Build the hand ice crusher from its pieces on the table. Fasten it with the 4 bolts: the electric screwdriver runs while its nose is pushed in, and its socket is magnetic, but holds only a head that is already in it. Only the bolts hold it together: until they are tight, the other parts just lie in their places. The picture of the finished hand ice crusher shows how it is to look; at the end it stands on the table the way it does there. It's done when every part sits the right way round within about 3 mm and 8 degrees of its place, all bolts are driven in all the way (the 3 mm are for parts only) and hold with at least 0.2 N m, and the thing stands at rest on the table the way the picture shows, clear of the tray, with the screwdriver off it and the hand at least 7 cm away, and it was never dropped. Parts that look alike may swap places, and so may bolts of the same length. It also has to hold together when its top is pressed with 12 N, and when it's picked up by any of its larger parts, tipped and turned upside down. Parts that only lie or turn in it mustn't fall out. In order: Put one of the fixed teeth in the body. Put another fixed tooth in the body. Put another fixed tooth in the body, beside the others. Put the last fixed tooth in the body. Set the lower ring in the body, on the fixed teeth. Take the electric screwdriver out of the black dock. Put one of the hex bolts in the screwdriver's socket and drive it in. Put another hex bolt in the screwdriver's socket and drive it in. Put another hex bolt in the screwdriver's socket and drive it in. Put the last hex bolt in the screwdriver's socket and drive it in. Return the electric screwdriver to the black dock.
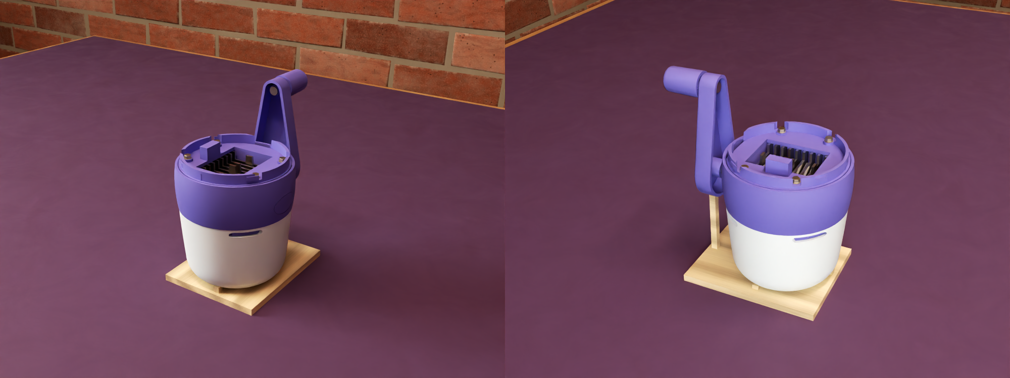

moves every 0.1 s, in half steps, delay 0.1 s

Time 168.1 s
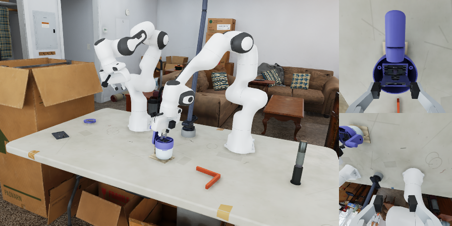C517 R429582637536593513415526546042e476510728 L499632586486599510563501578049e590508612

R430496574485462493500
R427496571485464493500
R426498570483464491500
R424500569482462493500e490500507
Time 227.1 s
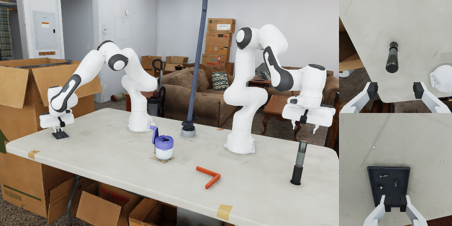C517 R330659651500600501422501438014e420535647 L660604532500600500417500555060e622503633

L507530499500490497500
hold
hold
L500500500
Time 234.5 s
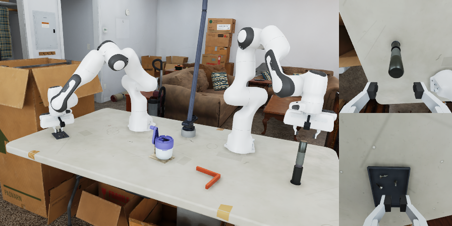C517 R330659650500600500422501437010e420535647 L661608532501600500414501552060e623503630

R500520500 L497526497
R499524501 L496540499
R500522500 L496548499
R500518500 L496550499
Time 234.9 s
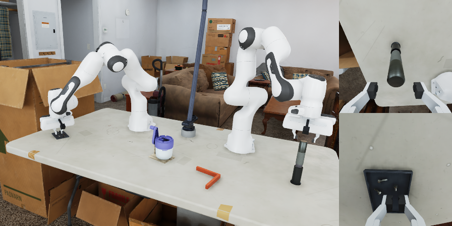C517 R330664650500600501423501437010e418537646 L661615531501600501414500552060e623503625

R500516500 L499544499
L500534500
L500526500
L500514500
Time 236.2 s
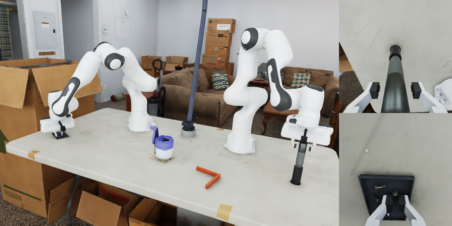C517 R330666651500600501422501437010e413536650 L660624531500600500414500552039e624503618

L500500500
hold
hold
hold
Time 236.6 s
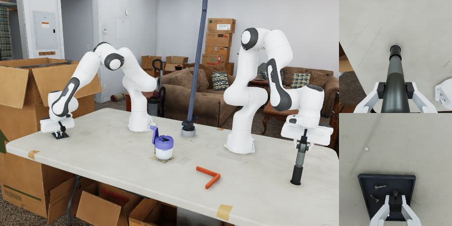C517 R330666651501600501423501437001e413536650 L661624531500600500414500552033e624503618

hold
hold
hold
Re480484531
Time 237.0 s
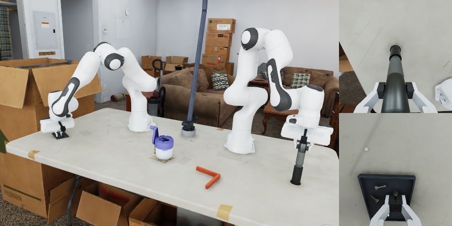C517 R330666651501600501423501437001e413536650 L661624531500600500414501552033e624503618

hold
L500500500500500500500
R503502497
L500500500
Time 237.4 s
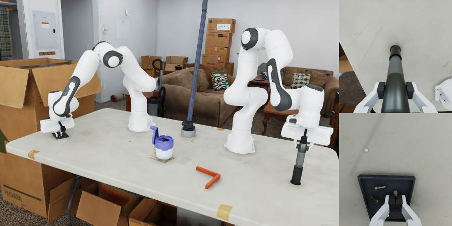C517 R330666650500600501423501436001e411534654 L661624531500600500414501552033e624503618

hold
R500500500
hold
L500500500
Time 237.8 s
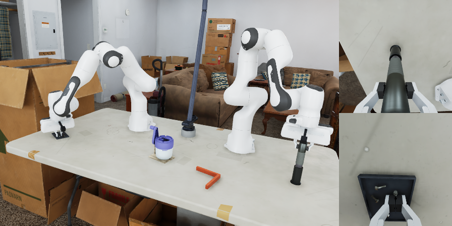C517 R330666651501600501423501437001e411534654 L660624531500600500414501552033e624503618

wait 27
L500490500
L500474500
L500448500
L500422500
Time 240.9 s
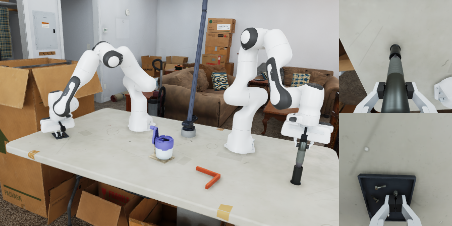C517 R330666651501600501423501437001e411534654 L660617531501600500414501552033e624503623

L500404500
L501398501
L493400501
L480404503500502500500
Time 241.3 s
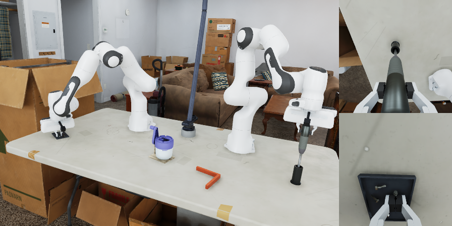C517 R330666651501600501423501437001e411534654 L659596532500600500414501552033e622503636

R500490500 L453426509500508500500
R500474500 L423456516500512500500
R499450499499498496500 L404480522501514499500
R501430499494496489500 L401488525501514501500
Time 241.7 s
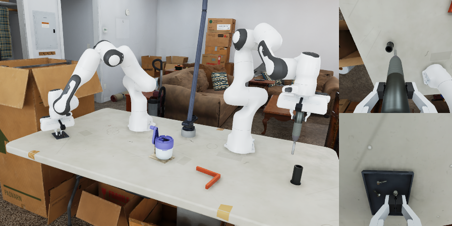C517 R330661651502600500423501436001e413531656 L646588535501600499418501557033e620506648

R507412496492494483500 L401488525501516501500
R518406490489494477500 L402488523500514500500
R541420479488492476500 L401488522500514500500
R564440471486492474500 L399488523500516503500
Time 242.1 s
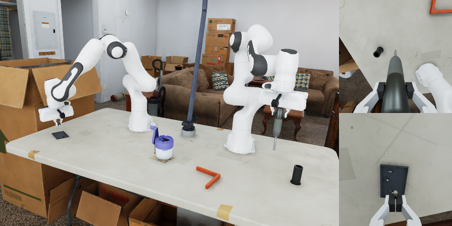C517 R334643649515599493427507432001e419520666 L626586540502600499424502566033e620509657

R585464458486490474500e532468527 L398488524500516503500
R591480453488492476500 L399490526501514501500
R594492450489492477500 L399490523501514501500
R592494451487492479500 L401488525501516501500
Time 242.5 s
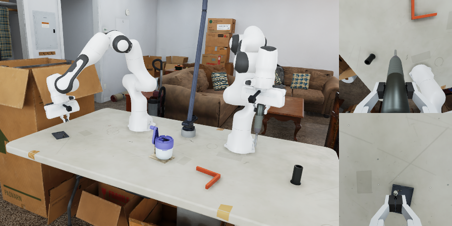C517 R354638638533593485433512427001e425514671 L602584546501600500433501574033e622511662

R594496450487492479500 L402488523500516500500
R595496451487494479500 L402488523499514501500
R595496451487494479500 L399488523500514503500
R594494450486494480500 L399488523501514501500
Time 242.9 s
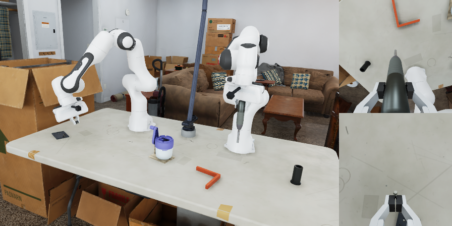C517 R371637629545587479438514423001e429511675 L584582550501600499440501580033e625511662

R594494453486494480500 L399490523501516501500e495490480
R594494453486494480500 L399490523500516503500
R594494453486494480500 L399490523499514501500
R594494453486494480500 L398488524500514500500
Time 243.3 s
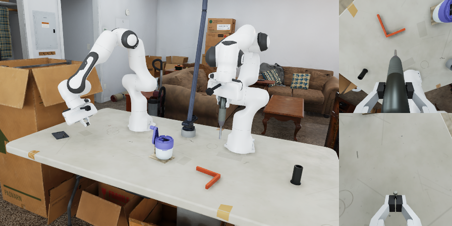C517 R393636618559576473444515419001e432510676 L561580556501600499450501586033e624509657

R591494453485494481500 L397488523501514501500
R591494453485494481500 L398488522501516501500
R592494451486496480500 L398488522501516501500
R594494450486496480500 L399488523500514503500
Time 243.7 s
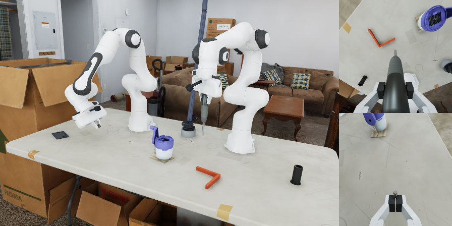C517 R410635609568566468448513416001e435509675 L543578560501600500458501591033e620506649

R594496453485496481500 L399488523500514503500
R594496453485496481500 L399488523500514500500
R591496453485496481500 L399490523500514500500
R591494453483496480500 L402488523500514503500
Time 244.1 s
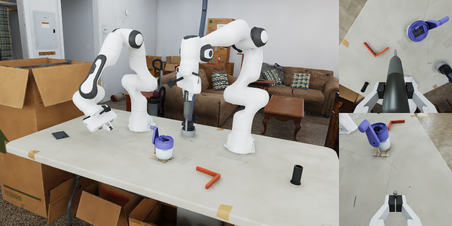C517 R429634599577553464452511413001e438510671 L522576565502600499467501595033e614504639

R591494453483498480500 L401488525500516503500
R594496453485498481500e519512468 L399488523501516501500
R592496454485498481500 L399490523500514500500
R592494454485498481500 L401490522501514501500
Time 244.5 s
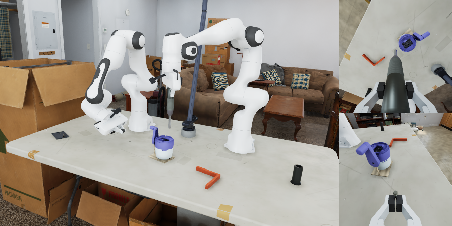C517 R449632589584538461455507411001e441512665 L501574570501600499478501598033e605503627

R590494454485498481500 L399490523500514503500
R591494456485498481500 L402490520501514501500
R580488461485500484500 L409490522501514501500
R563478469489500489500 L422492518500512500500
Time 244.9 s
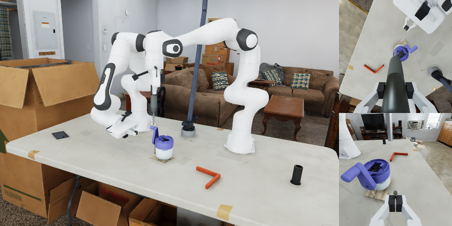C517 R467631580588523459457502410001e444516659 L481572575501600500488500599033e593507613

R538470479493500493500 L440492514499508501500
R518470490 L459494510500506503500
R504478496 L477496505
R500490500 L490498501
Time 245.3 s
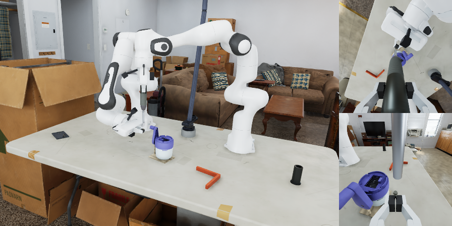C517 R472625577589519458457500410001e445514661 L471571577500600499493501600033e587510607

L497498500500500500500
R500500500499500499500
hold
hold
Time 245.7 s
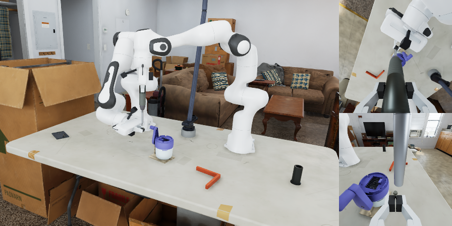C517 R472625577589518458457500409001e445514661 L471571577500600500493501600033e587510607

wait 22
R497494500 L500498500500504500500
R494486500 L500498500500512500500
R492480500 L500498500500514500500
R493478499
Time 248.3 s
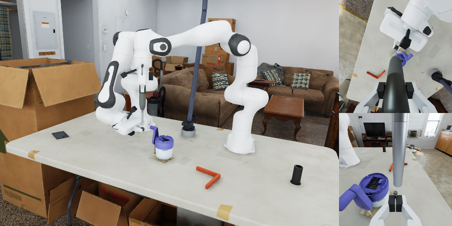C517 R471622577589518458457500410001e445513662 L471571577500600500500500600033e587510607

R494478500 L500498500500502500500
R497482500
R497486500
R500494500
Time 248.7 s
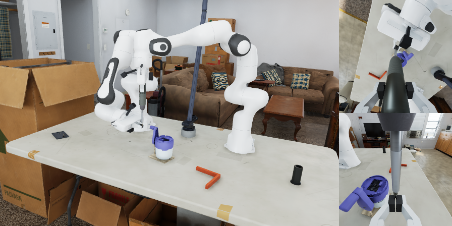C517 R470619577589518458458500409001e446512665 L471571577500600500500500600033e587510607

hold
hold
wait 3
L503498500
L504498501500500503500
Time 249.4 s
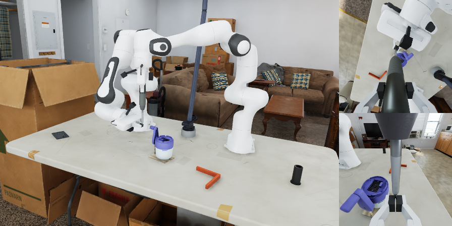C517 R470618577589518458457500409001e446511665 L471571577500600500500500600033e587510607

hold
hold
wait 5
R500498500
R500494500
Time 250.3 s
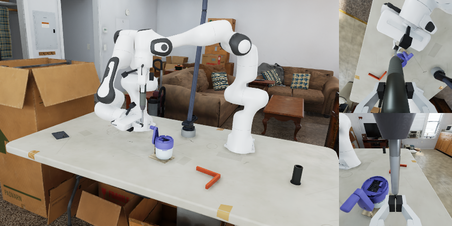C517 R470618577589518458457500409001e446511666 L471571577499600500500500600033e588510608

R500492500
R500490500
hold
hold
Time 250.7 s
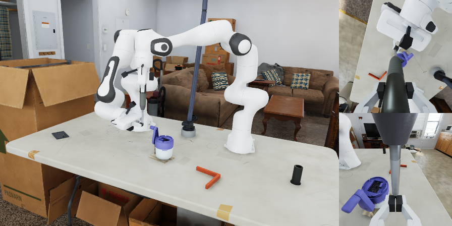C517 R470617577589518458457500409001e446511667 L471571577499600500500500600033e588510608

L500502500500506500500
L500502500500514500500
L500502500500520500500
L501502499500520500500
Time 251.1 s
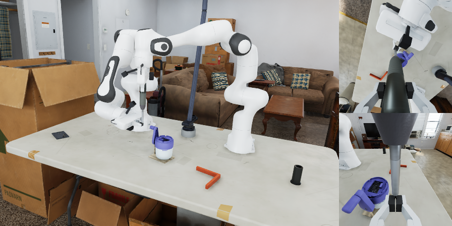C517 R470617577589518458457500410001e446511667 L471571577499600499509501600033e588510608

L501502499500516500500
hold
hold
hold
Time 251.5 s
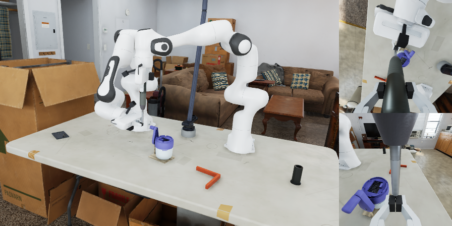C517 R471617577589518458457500409001e446511667 L471571577499600500516500599033e588509608

hold
hold
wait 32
R500500500500500500515
hold
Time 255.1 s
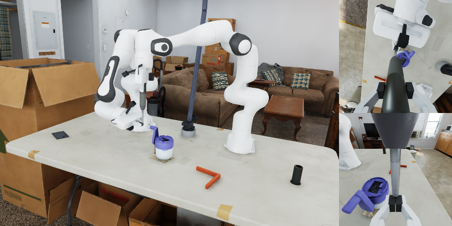C517 R471617577589518458457500409001e446511667 L471571577499600500516501599033e588509608

hold
hold
hold
hold
L504494499
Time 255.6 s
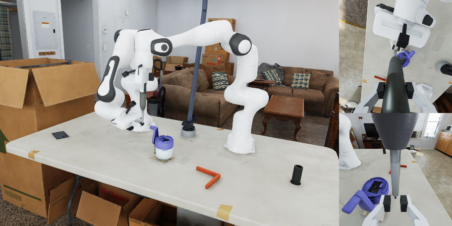C517 R471617577589518458458500409016e446511667 L471571577499600500516501599033e588510607

L518490493
L535492493
L555502502
L571514515
